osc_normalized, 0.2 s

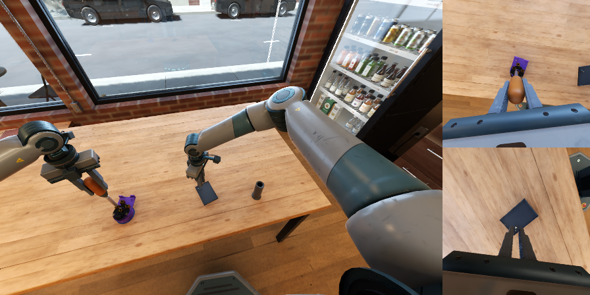R 571 35 81, 0 0 -100, -89 45 0, 14. L 497 405 232, 1 0 -100, 38 -93 0, 34. Base. Camera 136 -7 777, 68 -9 -73, -13 -99 0

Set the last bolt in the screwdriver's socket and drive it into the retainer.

[0.000, 0.008, -0.130, 0.000, 0.000, 0.000, 0.78, 0.000, 0.000, 0.000, 0.000, 0.000, 0.000, 0.62, 0.000, 0.000, 0.000]
